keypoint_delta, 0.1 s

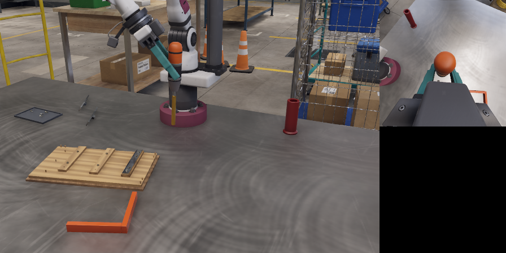R -39 285 968, 58 82 -4, -6 0 -100, 34. Camera 1318, 0 41 91, 100 1 0

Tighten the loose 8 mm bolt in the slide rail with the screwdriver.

R454513481501499449500498518
